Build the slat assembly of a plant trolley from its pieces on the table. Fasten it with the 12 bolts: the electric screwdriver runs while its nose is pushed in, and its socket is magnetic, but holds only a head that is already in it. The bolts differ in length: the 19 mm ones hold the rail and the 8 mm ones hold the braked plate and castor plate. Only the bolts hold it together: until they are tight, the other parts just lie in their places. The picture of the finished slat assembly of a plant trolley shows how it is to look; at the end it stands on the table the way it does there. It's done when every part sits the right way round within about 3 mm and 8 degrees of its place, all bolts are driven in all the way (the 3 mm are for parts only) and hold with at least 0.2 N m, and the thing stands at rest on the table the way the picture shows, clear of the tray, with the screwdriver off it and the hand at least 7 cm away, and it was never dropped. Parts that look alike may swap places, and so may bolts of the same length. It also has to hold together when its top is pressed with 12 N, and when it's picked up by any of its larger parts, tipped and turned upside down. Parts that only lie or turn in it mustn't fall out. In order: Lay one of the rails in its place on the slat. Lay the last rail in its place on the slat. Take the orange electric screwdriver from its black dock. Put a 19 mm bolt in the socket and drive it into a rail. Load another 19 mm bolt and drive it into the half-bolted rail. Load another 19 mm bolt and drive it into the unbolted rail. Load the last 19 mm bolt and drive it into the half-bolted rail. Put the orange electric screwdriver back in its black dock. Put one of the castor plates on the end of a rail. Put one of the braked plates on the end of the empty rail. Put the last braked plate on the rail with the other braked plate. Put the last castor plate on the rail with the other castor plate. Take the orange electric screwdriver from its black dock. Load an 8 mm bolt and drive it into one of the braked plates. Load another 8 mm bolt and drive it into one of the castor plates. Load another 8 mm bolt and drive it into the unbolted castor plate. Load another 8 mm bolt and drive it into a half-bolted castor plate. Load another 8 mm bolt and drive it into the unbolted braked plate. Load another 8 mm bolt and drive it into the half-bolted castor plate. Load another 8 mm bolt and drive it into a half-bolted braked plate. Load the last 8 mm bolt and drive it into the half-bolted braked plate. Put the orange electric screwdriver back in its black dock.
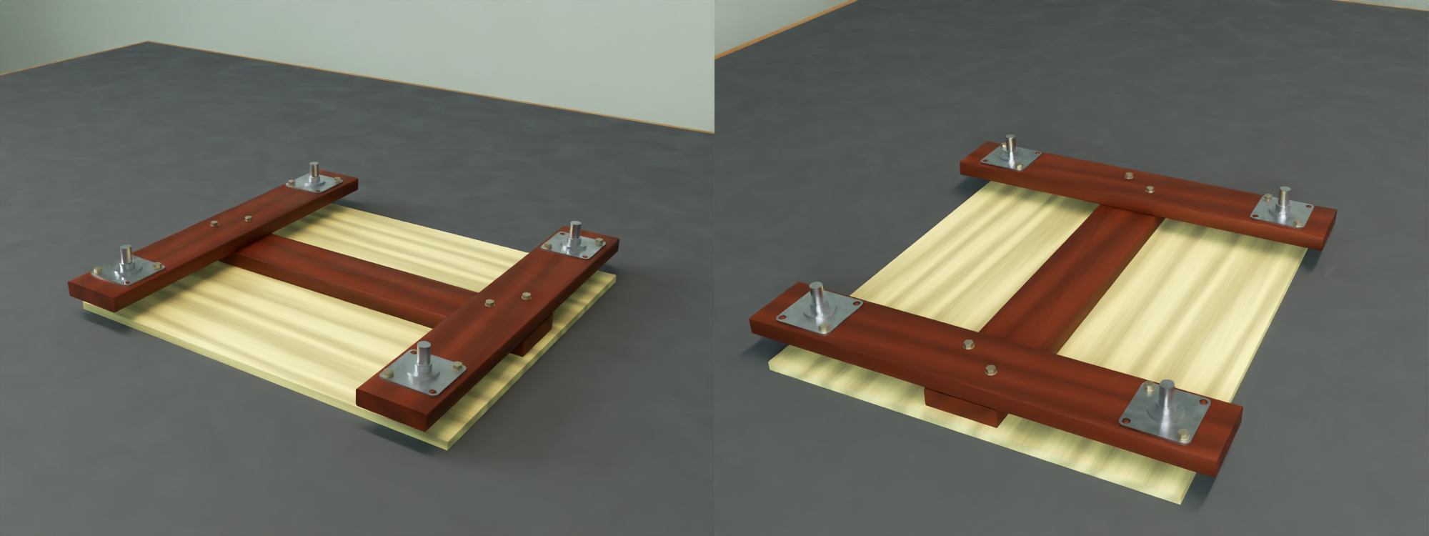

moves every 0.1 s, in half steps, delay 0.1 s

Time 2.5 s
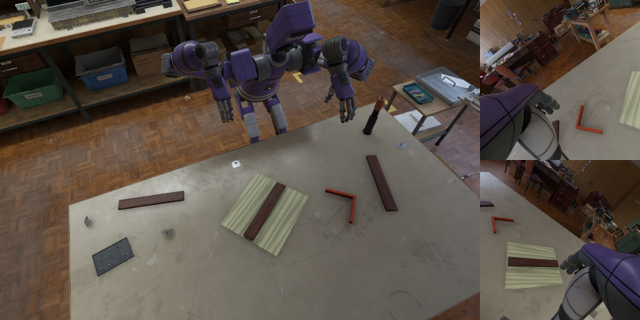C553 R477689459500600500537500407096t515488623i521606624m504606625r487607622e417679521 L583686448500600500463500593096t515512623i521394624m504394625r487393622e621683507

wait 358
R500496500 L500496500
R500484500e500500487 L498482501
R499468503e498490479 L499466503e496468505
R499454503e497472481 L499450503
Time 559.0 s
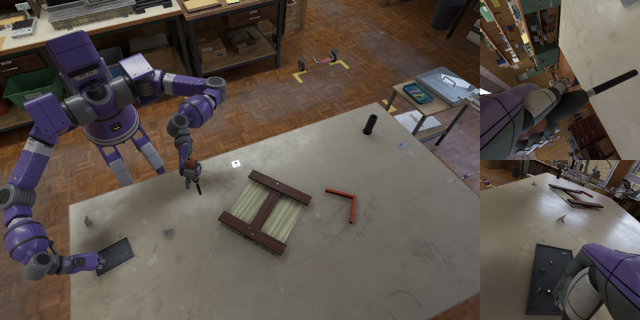C553 R346775339495597522598501518000t521544580i518548625m506544574r490540566e282717378 L461703385582534455551490585000t566404578i521470573m505474565r489475560e465693493

R505488497
R514488488500498500500
R526486480
R536484474
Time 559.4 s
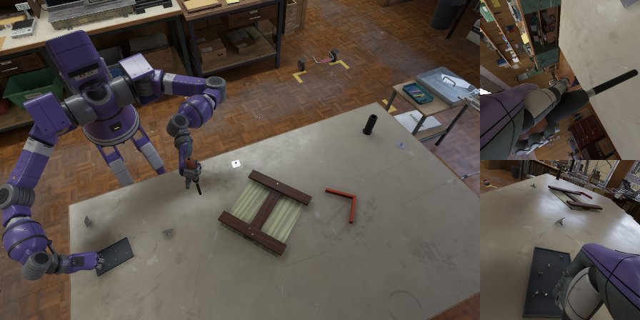C553 R347772338495597522598501518000t521544580i518548625m506544574r490540566e284716378 L461703385582534455551490585000t566404578i521470573m505474565r489475560e465693493

R536484474
R529486478
R518490484
R511494490
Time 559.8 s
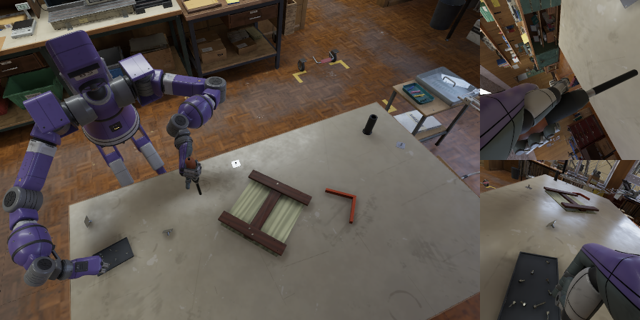C553 R354769333495597522598500519000t521544580i518548625m506544574r490540566e293715374 L461703385582534455551490585000t566404578i521470573m505474565r489475560e465693493

R505498497
hold
hold
hold
hold
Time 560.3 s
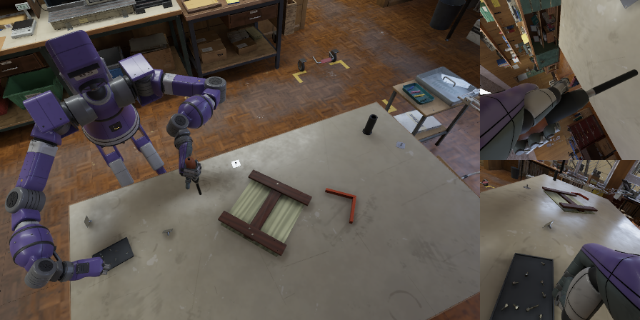C553 R356768331495597522598501519000t521544580i518548625m506544574r490540566e295715374 L461703385582534455551490585000t566404578i521470573m505474565r489475560e465693493

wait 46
R494502501
R484508504
R471514509
R462522513
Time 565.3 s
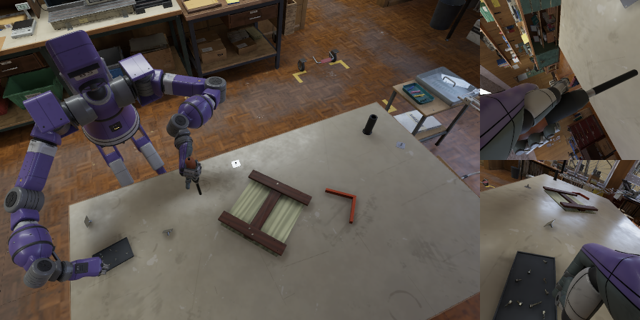C553 R354769332495597522598501519000t521544580i518548625m506544574r490540566e294715374 L461703385582534455551490585000t566404578i521470573m505474565r489475560e465693493

R465522514
R474520511
R485516506
R493516504
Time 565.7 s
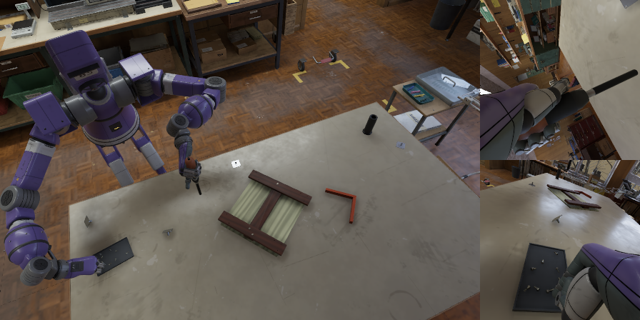C553 R347774334495597522598501519000t521544580i518548625m506544574r490540566e288717376 L461703385582534455551490585000t566404578i521470573m505474565r489475560e465693493

R498514501
R501510502
R504506503
R505502506
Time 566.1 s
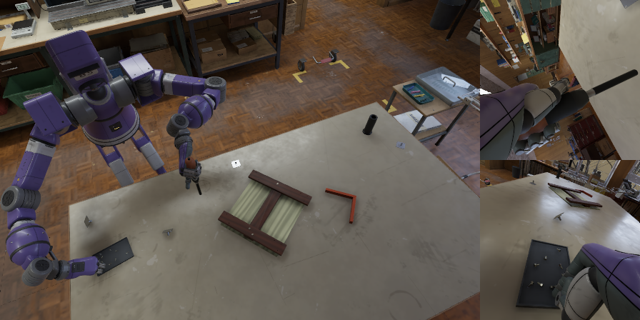C553 R347776335495597522598501519000t521544580i518548625m506544574r490540566e287718377 L461703385582534455551490585000t566404578i521470573m505474565r489475560e465693493

R504500507e493494499
R502500508
R502500508
R502500508
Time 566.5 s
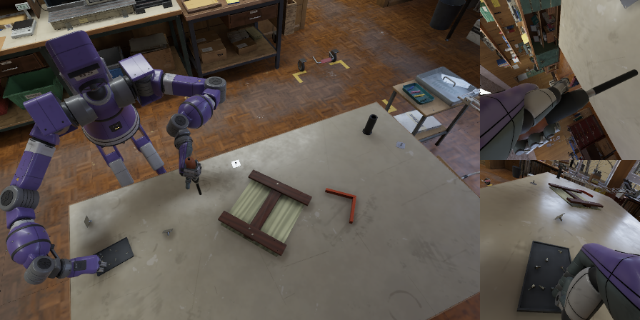C553 R348776336495597522598501519000t521544580i518548625m506544574r490540566e286717377 L461703385582534455551490585000t566404578i521470573m505474565r489475560e465693493

R504500507
R504500507
R504500507
R505500506
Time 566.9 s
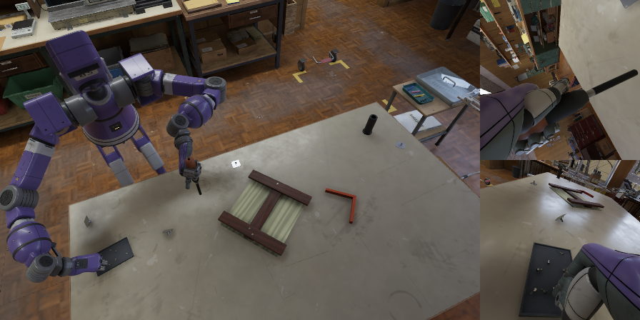C553 R348776338495597522598501519000t521544580i518548625m506544574r490540566e285717377 L461703385582534455551490585000t566404578i521470573m505474565r489475560e465693493

R505500506
R505500506
R505500506
R505500506
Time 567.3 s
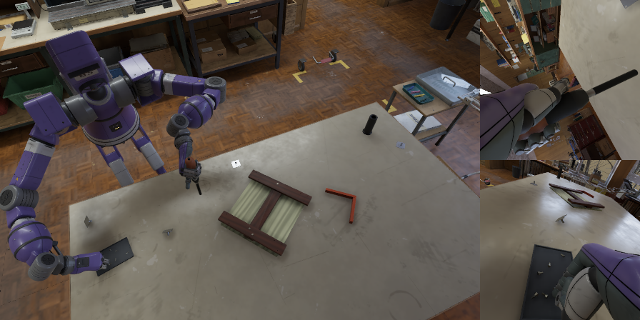C553 R349776339495597522598501519000t521544580i518548625m506544574r490540566e285718378 L461703385582534455551490585000t566404578i521470573m505474565r489475560e465693493

R505500506
R507498505
R506498503
hold
